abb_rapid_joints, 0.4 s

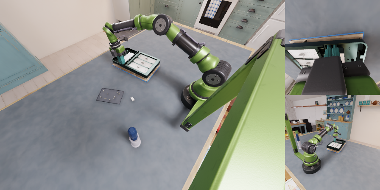R joints -2 64 23 47 -52 102 -111, 530 100 44, -22 -5 -97, 96 14 -23, 6. Camera 27 448 533, 36 -41 -84, -75 -67 0
MoveAbsJ [-1.9,64.0,23.0,47.5,-52.1,102.2,-110.8], vmax, fine, tool0;
g_MoveTo 6.2;

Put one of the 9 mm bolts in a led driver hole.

MoveAbsJ [-2.1,64.1,22.9,47.3,-52.1,102.3,-110.8], vmax, fine, tool0;
g_MoveTo 21.2;
